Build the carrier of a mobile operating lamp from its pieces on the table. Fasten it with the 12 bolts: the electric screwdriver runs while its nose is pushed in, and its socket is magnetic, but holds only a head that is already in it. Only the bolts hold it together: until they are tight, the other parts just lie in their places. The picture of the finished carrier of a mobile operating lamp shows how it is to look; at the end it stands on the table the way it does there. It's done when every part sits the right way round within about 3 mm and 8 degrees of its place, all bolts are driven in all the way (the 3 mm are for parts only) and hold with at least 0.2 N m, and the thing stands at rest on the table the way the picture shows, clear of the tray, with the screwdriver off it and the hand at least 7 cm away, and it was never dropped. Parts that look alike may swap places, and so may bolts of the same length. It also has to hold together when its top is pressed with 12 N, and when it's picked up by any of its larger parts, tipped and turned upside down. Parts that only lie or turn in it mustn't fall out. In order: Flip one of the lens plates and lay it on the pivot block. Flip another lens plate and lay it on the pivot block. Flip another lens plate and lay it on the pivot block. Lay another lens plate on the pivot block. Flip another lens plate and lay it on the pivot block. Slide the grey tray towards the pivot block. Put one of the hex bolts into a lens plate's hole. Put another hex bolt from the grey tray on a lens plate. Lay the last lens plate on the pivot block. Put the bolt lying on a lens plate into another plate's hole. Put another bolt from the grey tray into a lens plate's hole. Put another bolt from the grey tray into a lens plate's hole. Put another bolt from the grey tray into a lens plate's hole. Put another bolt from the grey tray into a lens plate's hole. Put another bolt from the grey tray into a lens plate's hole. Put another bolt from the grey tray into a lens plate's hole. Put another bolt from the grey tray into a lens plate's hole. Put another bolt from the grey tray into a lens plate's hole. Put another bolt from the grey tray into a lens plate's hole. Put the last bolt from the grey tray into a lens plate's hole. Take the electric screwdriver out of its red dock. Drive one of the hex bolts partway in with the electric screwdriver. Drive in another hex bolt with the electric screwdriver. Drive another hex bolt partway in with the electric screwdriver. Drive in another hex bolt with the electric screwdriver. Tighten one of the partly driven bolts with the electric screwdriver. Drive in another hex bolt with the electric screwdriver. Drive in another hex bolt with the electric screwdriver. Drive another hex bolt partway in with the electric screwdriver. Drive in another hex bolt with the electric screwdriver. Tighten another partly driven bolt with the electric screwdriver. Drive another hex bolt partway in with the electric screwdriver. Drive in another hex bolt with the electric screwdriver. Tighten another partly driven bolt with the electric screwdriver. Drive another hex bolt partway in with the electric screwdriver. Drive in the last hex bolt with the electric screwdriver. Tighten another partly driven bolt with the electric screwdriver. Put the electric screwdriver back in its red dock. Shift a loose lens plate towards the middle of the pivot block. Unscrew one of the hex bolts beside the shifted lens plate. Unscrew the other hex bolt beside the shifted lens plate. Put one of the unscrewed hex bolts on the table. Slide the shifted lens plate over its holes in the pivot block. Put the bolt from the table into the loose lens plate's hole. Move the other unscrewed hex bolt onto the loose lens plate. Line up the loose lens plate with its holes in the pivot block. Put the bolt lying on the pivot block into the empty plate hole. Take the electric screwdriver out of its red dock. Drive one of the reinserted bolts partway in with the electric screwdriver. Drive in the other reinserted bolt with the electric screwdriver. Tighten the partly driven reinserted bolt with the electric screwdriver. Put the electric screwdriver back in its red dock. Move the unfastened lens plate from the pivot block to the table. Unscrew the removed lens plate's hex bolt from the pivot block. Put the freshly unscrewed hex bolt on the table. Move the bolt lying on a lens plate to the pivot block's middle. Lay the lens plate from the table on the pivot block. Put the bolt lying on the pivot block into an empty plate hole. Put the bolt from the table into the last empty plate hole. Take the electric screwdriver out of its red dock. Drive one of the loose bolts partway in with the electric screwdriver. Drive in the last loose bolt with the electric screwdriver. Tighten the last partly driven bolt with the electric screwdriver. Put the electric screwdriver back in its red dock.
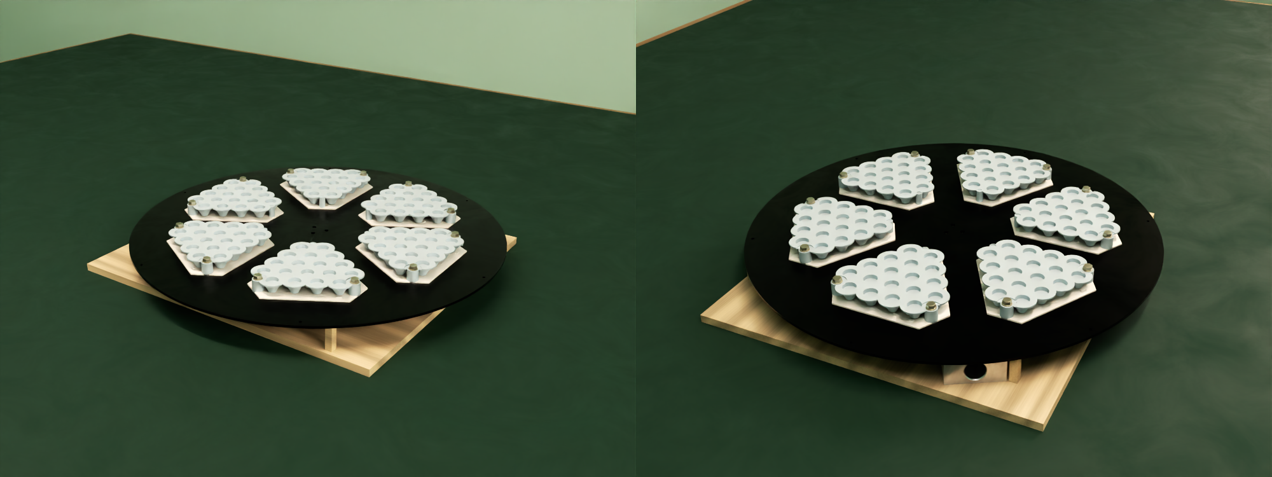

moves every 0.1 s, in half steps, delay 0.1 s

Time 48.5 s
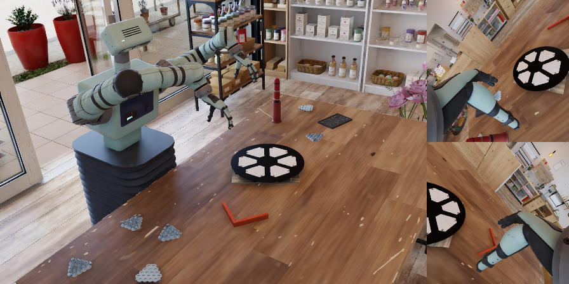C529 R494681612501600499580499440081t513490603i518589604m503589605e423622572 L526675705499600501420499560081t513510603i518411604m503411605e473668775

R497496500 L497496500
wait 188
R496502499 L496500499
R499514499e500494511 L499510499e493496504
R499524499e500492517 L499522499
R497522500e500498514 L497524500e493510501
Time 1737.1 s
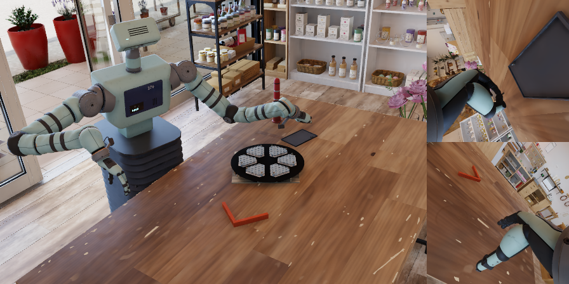C529 R401717571502600499574498432081t513489603i518587605m503589605e311683599 L593736711513560579404488525000t515466590i516455591m506464557e506727725

L497494503510514499500
L497494503510516499500
L497494503508516500500
L496494501508516500500
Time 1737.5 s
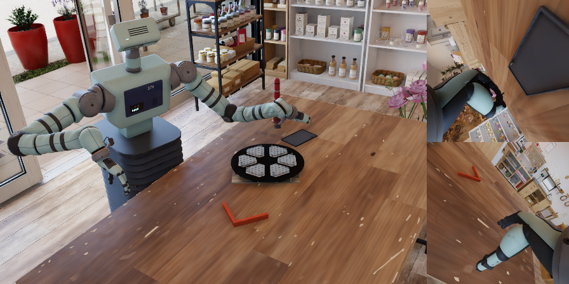C529 R401717571502600499574498432081t513489603i518587605m503589605e311683599 L593735711523554581407486535000t515466590i516455591m506464557e506728730

L496494501510516499500
L496494501508516500500
L491492503506516500500
L483488503504518499500e494500534
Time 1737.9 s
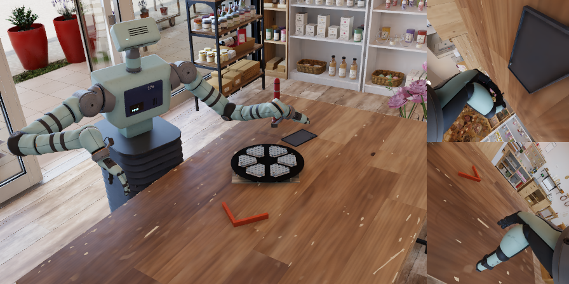C529 R401717571502600499574498432081t513489603i518587605m503589605e311683599 L592734710533549581412484545000t515466590i516455591m506464557e504728736

L477486503503518500500
L476486504500516500500
L483490503500512500500
hold
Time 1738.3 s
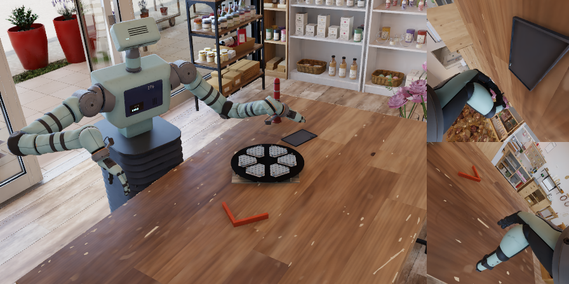C529 R401717571502600499574498432081t513489603i518587605m503589605e311683599 L587732710543547577419484556000t515466590i516455591m506464557e502729743

hold
L499498501
hold
hold
hold
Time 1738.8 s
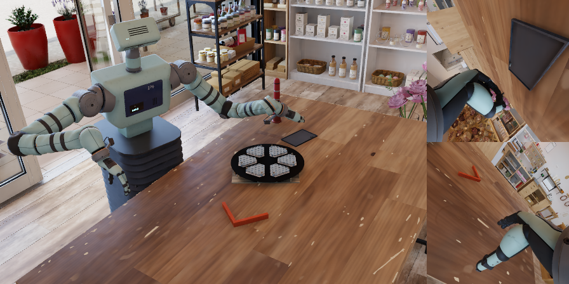C529 R401717571502600499574498432081t513489603i518587605m503589605e311683599 L587732710543547577419483556000t515466590i516455591m506464557e502729743

L491492503500506500500
L480486503500514500500
L475490503500518500500
L473496504500518500500
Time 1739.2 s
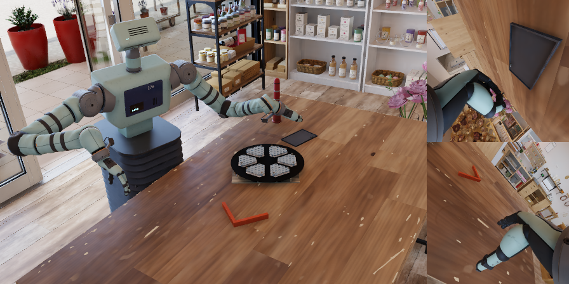C529 R401717571502600499574498432081t513489603i518587605m503589605e311683599 L584730710550547573424483563000t515466590i516455591m506464557e500729748

L473498504500518500500
L473498504500518500500
L474500505500518500500
L476502507500518500500
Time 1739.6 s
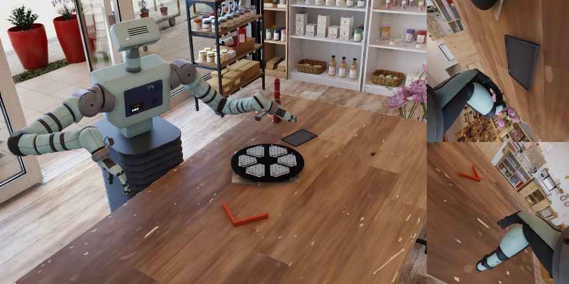C529 R401717571502600499574498432081t513489603i518587605m503589605e311683599 L578731710560547565434483573000t515466590i516455591m506464557e495729756

L474502508499518501500
L473502507499518501500
L477500505500514500500
L484498504500510500500
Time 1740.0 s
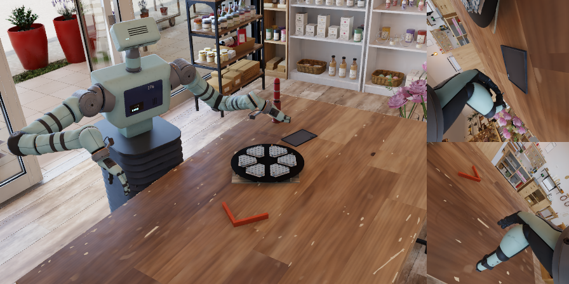C529 R401717571502600499574498432081t513489603i518587605m503589605e311683599 L573731711568547556444483581000t515466590i516455591m506464557e491727765

L491498503500506500500
hold
hold
hold
hold
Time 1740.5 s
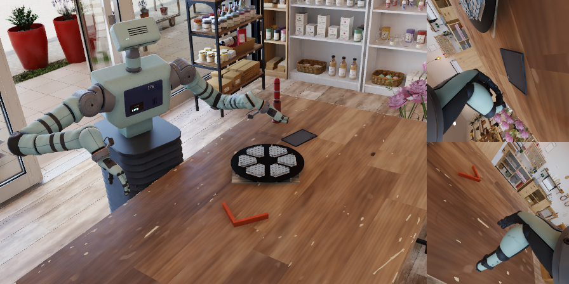C529 R401717571502600499574498432081t513489603i518587605m503589605e311683599 L572732711569547555446483583000t515466590i516455591m506464557e491727767

hold
B500495500
B501486498
B502474497
L492490494t501499500 B503463496
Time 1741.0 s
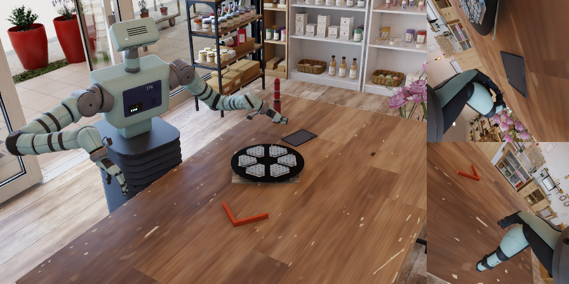C529 R397716567501600498573498432081t513489603i518587605m503589605e306683595 L568732707569548554447483583000t515466590i516455591m506464557e486727762

B504454495
B505447495
B505441494
B505438493
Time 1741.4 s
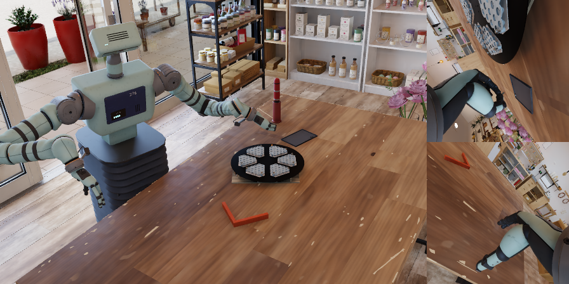C529 R377717551502600499572498431081t513489603i518587605m503589605e287683581 L550732688570548553448483584000t515466590i516455591m506464557e470727745

B505437494
B505438494
B504442494
B504448494
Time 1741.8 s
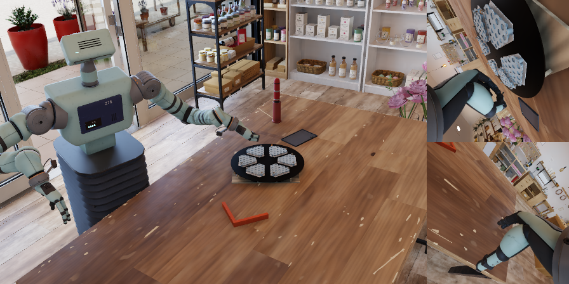C529 R353717533502600499571498429081t513489603i518587605m503589605e264683565 L529731666571547552449483585000t515466591i516455591m506464557e450727725

B504456495
B503466497
B502476498
Lt500498499 B501488499
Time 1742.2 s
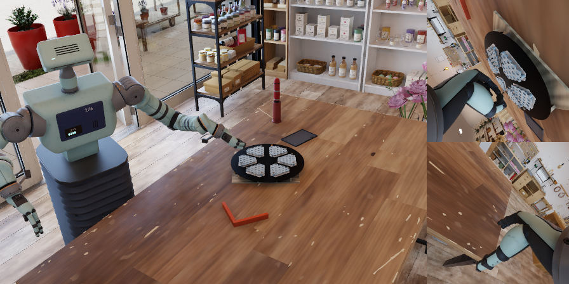C529 R339717522502600499570498429081t513489603i518587605m503589605e251683556 L516731654572547551450483585000t515466591i516455591m506464557e439727714

hold
hold
hold
hold
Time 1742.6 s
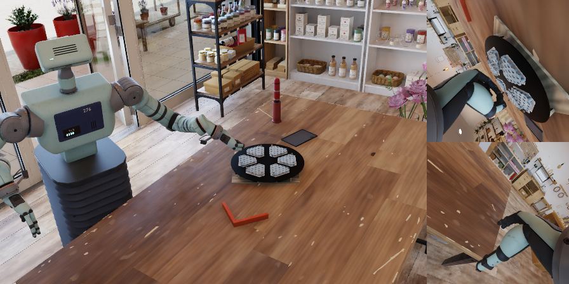C529 R339717523502600499570498429081t513489603i518587605m503589605e250683555 L517732654572548551450483585000t515466591i516455591m506464557e438727713

hold
hold
hold
hold
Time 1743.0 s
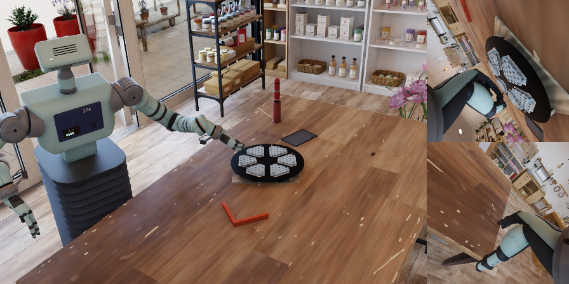C529 R338717522502600499570498429081t513489603i518587605m503589605e250683556 L516731654572547551450483585000t515466591i516455591m506464557e438727713

hold
hold
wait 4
L499502501
L499508501
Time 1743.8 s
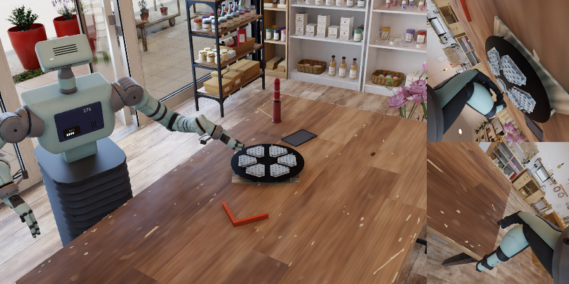C529 R339717522502600499570498429081t513489603i518587605m503589605e250683556 L516732654572547551450483585000t515466591i516455591m506464557e438727713

L499518504500498500500
L499528504
L499530504499498499500t499498499
L497526503
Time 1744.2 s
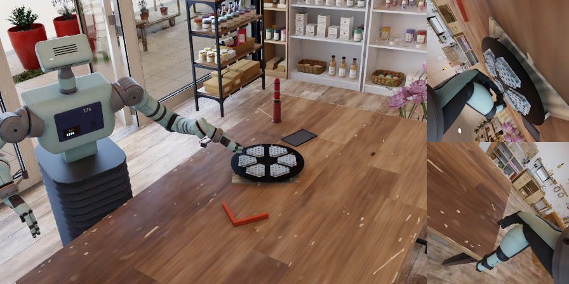C529 R339717522502600499570498429081t513489603i518587605m503589605e250683556 L516737654571547552449483585000t515466591i516455591m506464557e436728714

L499520501
L500512500
hold
Lt500498499
